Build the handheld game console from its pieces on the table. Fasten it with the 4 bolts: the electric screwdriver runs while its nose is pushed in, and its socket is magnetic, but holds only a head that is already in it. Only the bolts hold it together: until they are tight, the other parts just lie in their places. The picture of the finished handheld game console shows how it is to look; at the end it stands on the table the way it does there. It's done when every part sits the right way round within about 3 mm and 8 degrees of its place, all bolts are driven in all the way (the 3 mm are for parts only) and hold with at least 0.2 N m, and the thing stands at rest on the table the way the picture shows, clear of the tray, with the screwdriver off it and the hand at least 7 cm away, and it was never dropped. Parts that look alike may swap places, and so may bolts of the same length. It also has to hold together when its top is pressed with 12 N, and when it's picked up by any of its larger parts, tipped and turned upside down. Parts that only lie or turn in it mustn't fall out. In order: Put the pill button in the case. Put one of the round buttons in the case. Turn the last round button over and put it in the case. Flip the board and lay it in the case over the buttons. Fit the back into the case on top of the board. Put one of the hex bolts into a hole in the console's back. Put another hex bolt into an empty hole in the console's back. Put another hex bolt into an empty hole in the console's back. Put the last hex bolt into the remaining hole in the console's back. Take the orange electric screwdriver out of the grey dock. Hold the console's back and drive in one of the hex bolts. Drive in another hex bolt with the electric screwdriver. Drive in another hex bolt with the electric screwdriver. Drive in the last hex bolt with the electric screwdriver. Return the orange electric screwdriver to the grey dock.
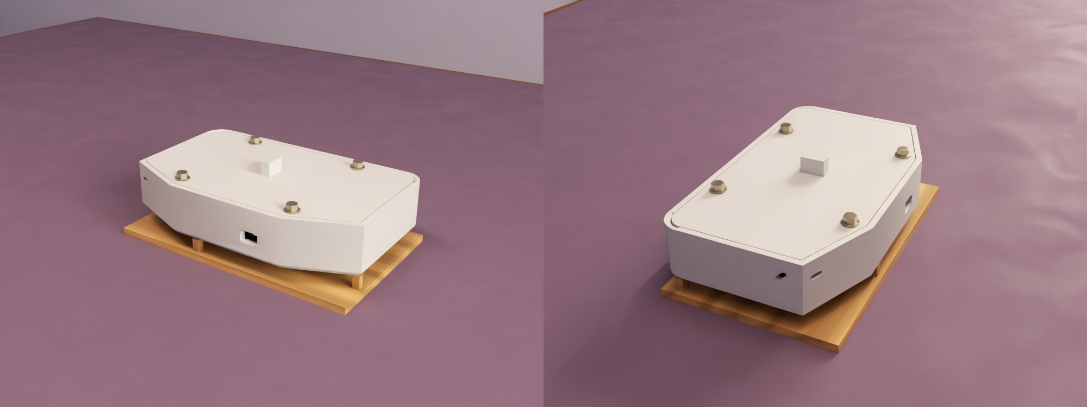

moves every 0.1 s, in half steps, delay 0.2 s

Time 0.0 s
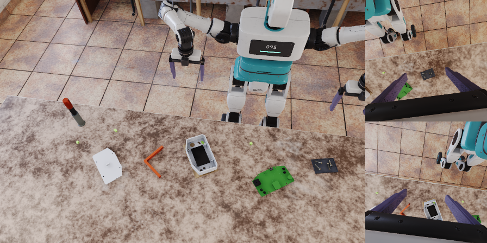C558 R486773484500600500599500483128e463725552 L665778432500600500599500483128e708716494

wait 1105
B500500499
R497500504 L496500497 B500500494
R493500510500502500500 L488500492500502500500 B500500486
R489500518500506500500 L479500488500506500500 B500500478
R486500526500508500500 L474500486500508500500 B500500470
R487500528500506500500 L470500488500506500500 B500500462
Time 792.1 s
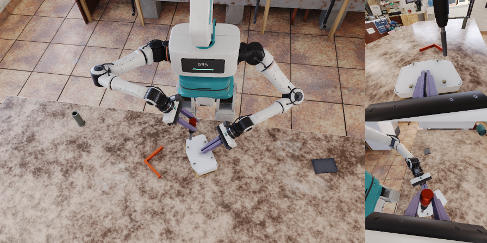C558 R501787424565575494482508402035e390744462 L502840414420552471466500594004e619804474

R529524515494490492500
R511522506496496497500
R504514500
hold
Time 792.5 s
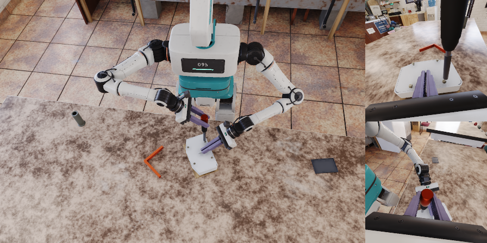C558 R511792429572570496494501400035e392749460 L502840414420552471466500594004e619804474

R499504498
hold
hold
hold
hold
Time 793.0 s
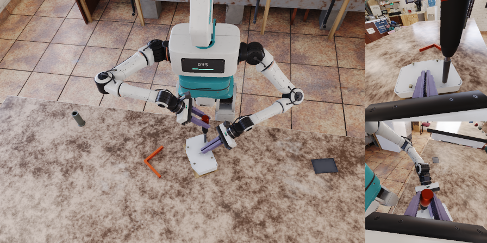C558 R511793429572570496494500400035e392749460 L502840415420552471466500594004e619804474

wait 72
R500502500
hold
hold
hold
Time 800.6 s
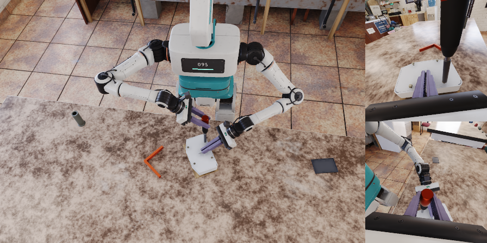C558 R511793429572570496494500400035e392749460 L502840415420552471466500594004e619804474

hold
hold
hold
hold
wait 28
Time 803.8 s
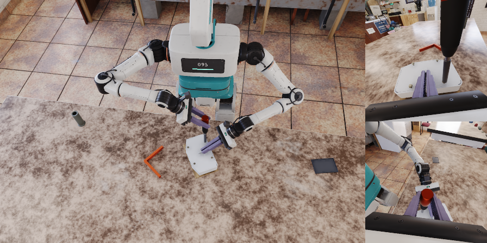C558 R511793429572570496494500400035e392749460 L502840415420552471466500594004e619804474

hold
hold
hold
hold
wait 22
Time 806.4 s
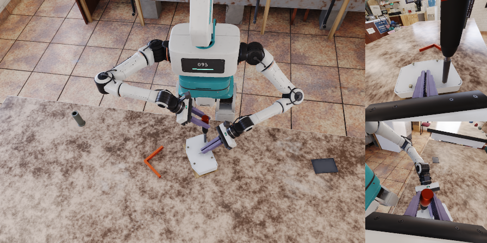C558 R511793429572570496494500400035e392749460 L502840415420552471466500594004e619804474

hold
hold
hold
hold
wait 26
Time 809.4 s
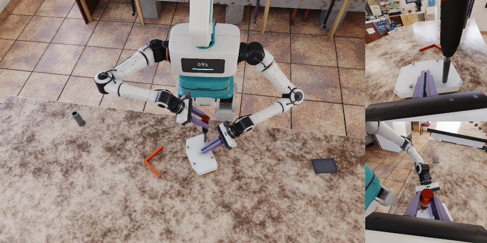C558 R511793429572570496494500400035e392749460 L502840415420552471466500594004e619804474

hold
hold
hold
hold
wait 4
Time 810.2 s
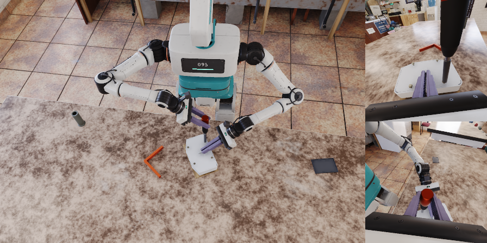C558 R511793429572570496494500400035e392749460 L502840415420552471466500594004e619804474

hold
hold
hold
hold
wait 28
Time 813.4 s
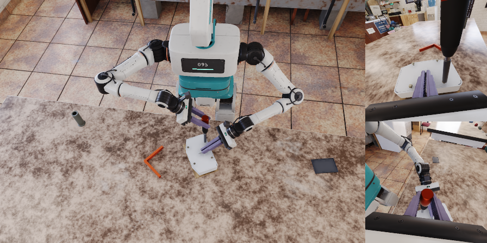C558 R511793429572570496494500400035e392749460 L502840415420552471466500594004e619804474

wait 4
R500498500
R498494501
R498492501
R499492498
R499492498499500498500
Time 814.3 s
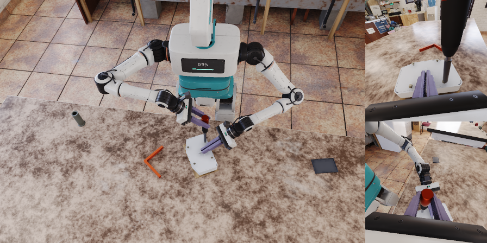C558 R511793429571570496494501400035e392749460 L502840415420552471466500594004e620804474

Re497494504
R500496500
hold
hold
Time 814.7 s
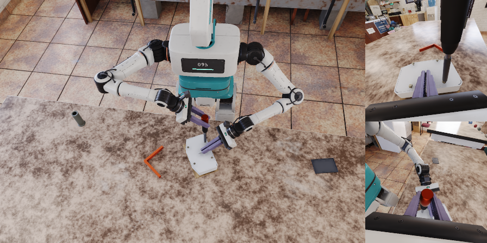C558 R511792429572569496494500400035e392748460 L502840414420552471466500594004e619804474

hold
hold
hold
hold
hold
